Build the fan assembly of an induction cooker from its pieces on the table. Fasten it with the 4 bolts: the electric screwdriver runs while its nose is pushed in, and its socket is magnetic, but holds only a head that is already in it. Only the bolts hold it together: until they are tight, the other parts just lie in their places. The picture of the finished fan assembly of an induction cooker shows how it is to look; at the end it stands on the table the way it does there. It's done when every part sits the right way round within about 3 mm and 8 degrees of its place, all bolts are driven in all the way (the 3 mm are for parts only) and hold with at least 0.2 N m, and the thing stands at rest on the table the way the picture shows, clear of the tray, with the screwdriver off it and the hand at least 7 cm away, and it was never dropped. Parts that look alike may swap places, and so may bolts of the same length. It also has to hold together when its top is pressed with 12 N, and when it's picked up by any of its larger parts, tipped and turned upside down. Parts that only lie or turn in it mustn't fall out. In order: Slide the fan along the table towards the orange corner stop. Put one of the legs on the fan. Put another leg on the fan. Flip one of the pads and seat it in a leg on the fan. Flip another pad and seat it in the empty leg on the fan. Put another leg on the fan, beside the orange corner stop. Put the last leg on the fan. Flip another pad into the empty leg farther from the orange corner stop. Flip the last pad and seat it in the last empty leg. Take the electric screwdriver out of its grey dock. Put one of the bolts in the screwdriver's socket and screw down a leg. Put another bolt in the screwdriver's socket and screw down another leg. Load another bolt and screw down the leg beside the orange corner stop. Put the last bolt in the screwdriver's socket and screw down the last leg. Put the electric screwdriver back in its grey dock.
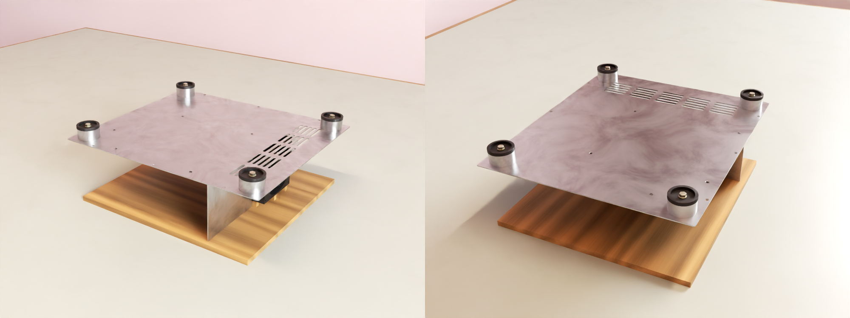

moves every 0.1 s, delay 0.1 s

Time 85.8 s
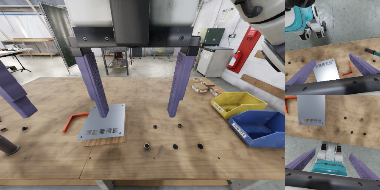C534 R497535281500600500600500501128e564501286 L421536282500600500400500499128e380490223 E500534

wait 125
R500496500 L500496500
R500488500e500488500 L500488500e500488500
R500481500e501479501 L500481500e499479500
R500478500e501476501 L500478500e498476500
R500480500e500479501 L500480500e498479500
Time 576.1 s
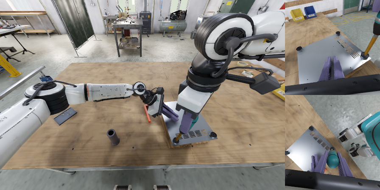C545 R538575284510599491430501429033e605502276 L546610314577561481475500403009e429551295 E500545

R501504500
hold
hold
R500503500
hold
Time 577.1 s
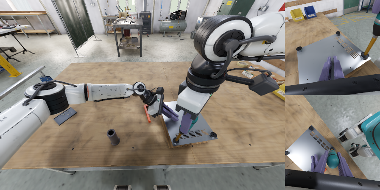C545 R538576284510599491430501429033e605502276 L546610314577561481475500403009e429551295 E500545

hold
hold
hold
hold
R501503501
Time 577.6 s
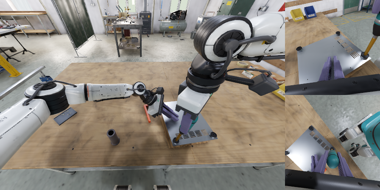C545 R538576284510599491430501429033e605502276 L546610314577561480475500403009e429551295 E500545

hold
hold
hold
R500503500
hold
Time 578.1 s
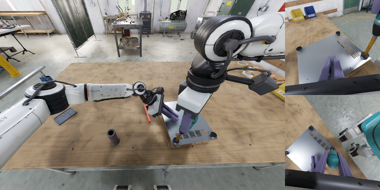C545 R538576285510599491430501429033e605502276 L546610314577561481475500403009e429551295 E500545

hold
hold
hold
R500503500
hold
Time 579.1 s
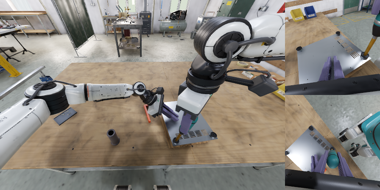C545 R538576284510599491430501429033e605502276 L546610314577561480475500403009e429551295 E500545

hold
hold
hold
R500503500
hold
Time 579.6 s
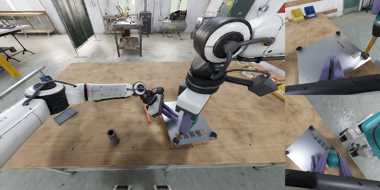C545 R538576284510599491430501429033e605502276 L546610314577561480475500403009e429551295 E500545

hold
R500503501
hold
hold
hold
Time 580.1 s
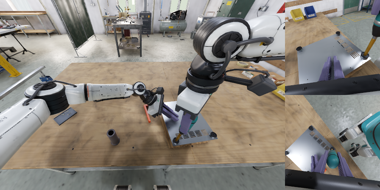C545 R538577285510599491430501429033e605503276 L546610314577561481475500403009e429551295 E500545

hold
R500504500
hold
hold
hold
R500504501
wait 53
R500503500
R500502500
R500501501
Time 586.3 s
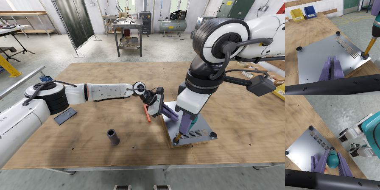C545 R538577285510599491430501429033e604503276 L546610314577561481475500403009e429551295 E500545

R500499501
R501498500
R501497500
R500494500e500495497
R500490501
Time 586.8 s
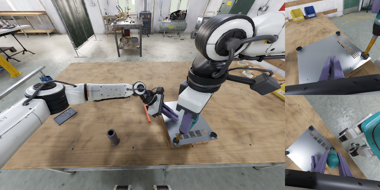C545 R538575284510599491430501429033e605502276 L546610314577561480475500403009e429551295 E500545

R500484502
R500479505 L499505499
R502477513 L499503499
R504477521 L499499499
R505478526 L499491500
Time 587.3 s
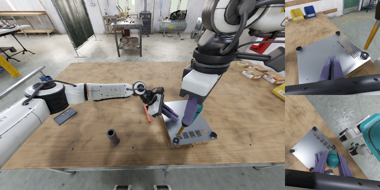C545 R539565288510599491430500429033e604499274 L546610314577561480475500403009e429550295 E500545

R505480528 L497482501500500501491
R505484526e494495502 L487476502e487479501
R505487523 L474474504500499501500
R503490515 L461482505500499504500
R501494508 L452492505499499506500
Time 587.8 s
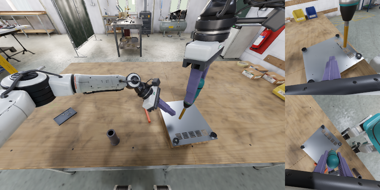C545 R542556302510599490430500429033e602497275 L538599315575563482476500403000e422542295 E500545

R501497503 L449498505498498507500
L449502505499498509500
R500499500 L449504505499498509500
L448505505499497509500
L447505505499497510500e476485486
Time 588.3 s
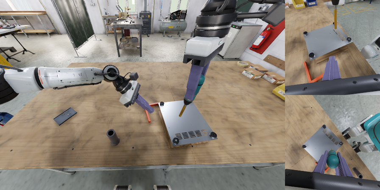C545 R542555303510599491430501429033e601497275 L509599318566573484481495402000e405534289 E500545

L448505505499497510500
L448506504499497509500
L447507504499497509500
L447506505500497510500e483490485
Re500497500 L449505506500497510500
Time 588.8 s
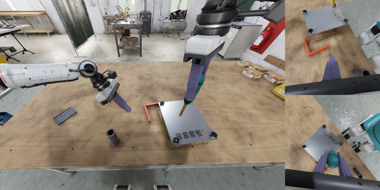C545 R542554303510599491430501429033e601497275 L480602320553584487489491401000e391528280 E500545

L449507506500497509500
L447509505500497509500
L447510504500496509500
L448508505500496509500
L447508505500496510500
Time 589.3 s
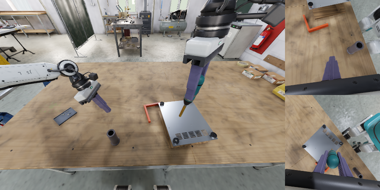C545 R542555303510599491430501429033e601497275 L450607323539591490498490400000e382525271 E500545

L445509506501496510500
L445509507501496509500
L447508507501497509500e494498491
L448507505501496509500
L448505505501496509500
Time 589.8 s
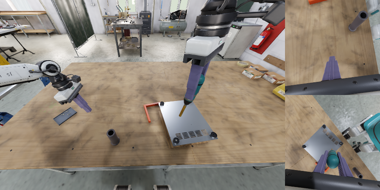C545 R542555303510599491430501429033e601497275 L420611326524597494507492401000e376525264 E500545

L448505505501496509500
L448506505501496509500
L447507505502496509500e496499494
L447506505502496509500
L447505506502496509500
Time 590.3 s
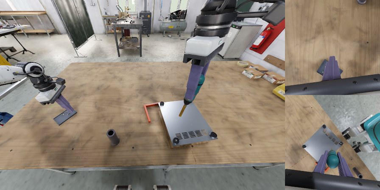C545 R542555303510599491430501429033e601497275 L391614329508600498515496401000e373526259 E500545

L447506506502497507500
L454505506501498505500
L462503505501498504500
L474501504
L484500503
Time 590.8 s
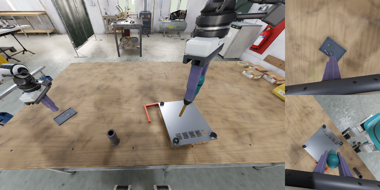C545 R542555303510599491430501429033e601497275 L366617331498600500521500402000e373528259 E500545

L493501501
hold
L500500500
hold
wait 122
L501504500
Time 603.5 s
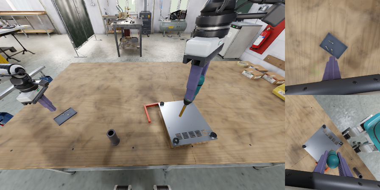C545 R542555303510599491430501429033e601497275 L363617332498600500521501402000e373529260 E500545

L503509501
L505515501
L506520501500501500500
L506521501
L504518501
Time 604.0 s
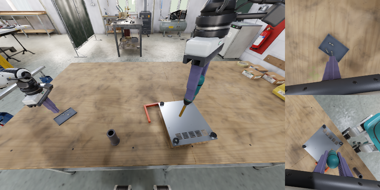C545 R542555303510599491430501429033e601497275 L365623332498600500520501402000e374531262 E500545

L502513501e503502505
L500509500
L499507499
L500506500
L500503501
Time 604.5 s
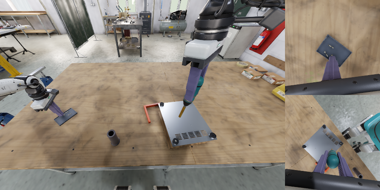C545 R542556303510599491430501429033e601497275 L366632332498600500520500402000e376535264 E500545

L500502500
hold
hold
hold
hold
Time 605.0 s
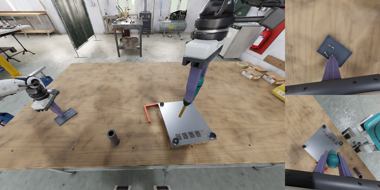C545 R542556303510599491430501429033e601497275 L366632333498600500520501402000e376535264 E500545

hold
hold
hold
hold
hold
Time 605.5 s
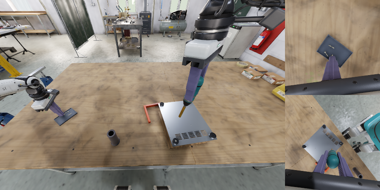C545 R542556303510599491430501429033e601497275 L366632333498600501520501402000e376535264 E500545

L501502498
L501503497
L501503496
L501502496
L502502495
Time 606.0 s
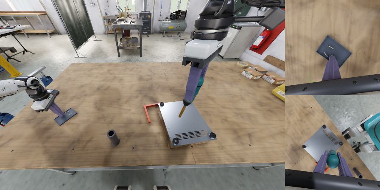C545 R542556303510599491430501429033e601497275 L366632332498600501520501402000e375535264 E500545

L502503495
L502503495
L502503495
L502503495
L501502496
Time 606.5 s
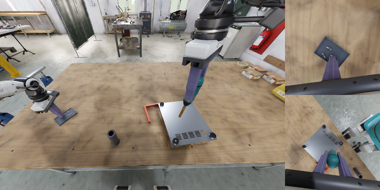C545 R542556303510599491430501429033e601497275 L368632330498600501520501402000e374534262 E500545

L501502497
L501500497
L500497498499500500514
L499497499500500500511
L500498500
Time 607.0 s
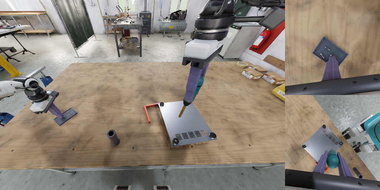C545 R542556303510599491430501429033e601497275 L368631329498600500520500402000e373534260 E500545

hold
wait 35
L500500500500500500503
L500500501500501500500
L500501502500503501500
L500503503499504502496
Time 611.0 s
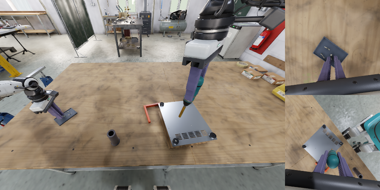C545 R542556303510599491430501429033e601497275 L368631329498600500519501402014e373534260 E500545

L500505503499505503500
L500505502
L500504500500501501504
hold
hold
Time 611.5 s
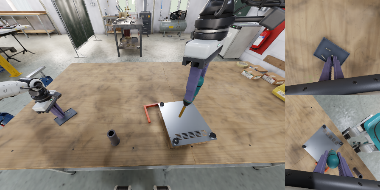C545 R542556303510599491430501429033e601497275 L368633331494600500513501401008e375534263 E500545

hold
hold
hold
hold
hold
hold
hold
hold
hold
hold
hold
hold
hold
hold
hold
hold
hold
L500502500500500500492
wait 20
L500501499500500500509
L499499499
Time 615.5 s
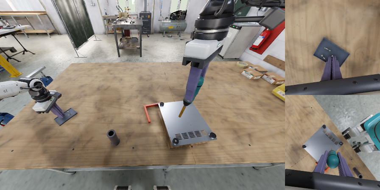C545 R542556303510599491430501429033e601497275 L368633331494600500513501401002e375534263 E500545

L499496500
L500487500
L502477500
L512467499499501497500
L524461498498502494500
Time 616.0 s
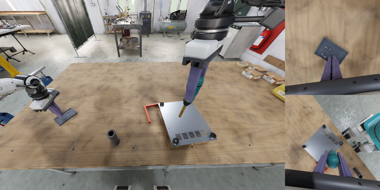C545 R542556303510599491430501429033e601497275 L368627330494600500513501401002e373532261 E500545

L535463498497502490500
L543470496496503486500
L548478496496504484500e502494503
Re500500500 L550483495496504484500
L552486494497503483500e503499504
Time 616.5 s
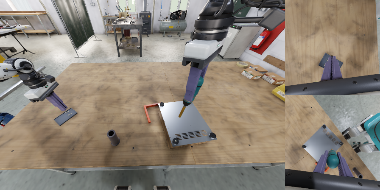C545 R542557303510599491430501429033e602498275 L388610329515599495507494400002e373528259 E500545

L553488494497503483500
L553488494497504483500
L552492493497504483500
L553494494498503483500
L555494494498502484500
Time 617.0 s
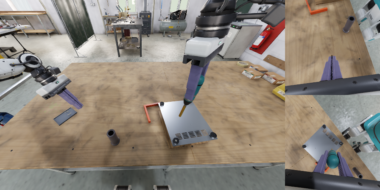C545 R542555303510599491430501429033e601497275 L417602326544589487497487401002e374528262 E500545

L555494494498502484500e505506508
L554494495498503483500
L552495495499503483500
L551496494499502484500
L550496494499501484500
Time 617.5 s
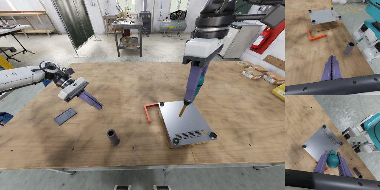C545 R542556303510599491430501429033e601497275 L448599323568571481487486402002e378533267 E500545

L551496494499502484500e509514510
L551497493499502484500
L552498493499501484500
L552499492500501484500
L551499491500501484500e515523510
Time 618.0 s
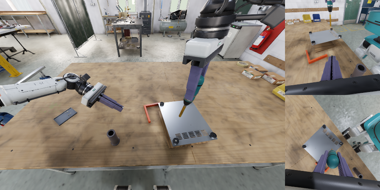C545 R542556303510599491430501429033e601497275 L476597319585547477480489403002e383542273 E500545

L551499490500500484500
L550499490500500485500
L549499490499500485500
L549499490499500485500e526530507
L550498488500500486500
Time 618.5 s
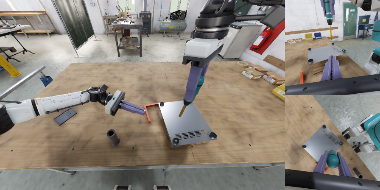C545 R542556303510599491430501429033e601497275 L505597314595520475476495403002e394558278 E500545

L550498488500500488500
L547500489500499492500
L542500490500499495500
L534500491e521508505
L526500493
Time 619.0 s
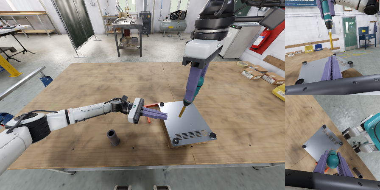C545 R542556303510599491430501429033e601497275 L531597308597501475475499403002e410572281 E500545

L517500495500500500500
L510500497
L504500499
hold
hold
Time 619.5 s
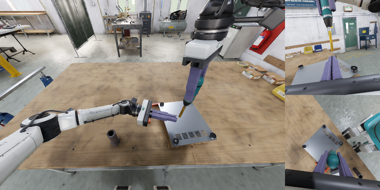C545 R542556303510599491430501429033e601498275 L540597305597500475475499403002e416574282 E500545

L500500500
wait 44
R499500501
R497501502
R496502503
R496503504
R497504504
